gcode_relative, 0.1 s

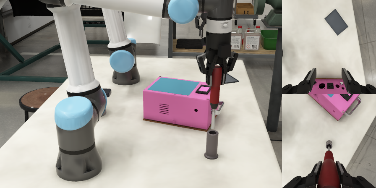R 491 -291 285, 0 0 -100, 91 42 0, 37. L 480 331 281, 0 0 -100, 97 -25 0, 60. Camera 427 -1422 690, -14 91 -38, 99 15 -2

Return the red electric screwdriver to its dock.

T1 G91 G1 X0.2 Y0.6 Z-6.5 A0.0 B0.0 C0.0 S27.3
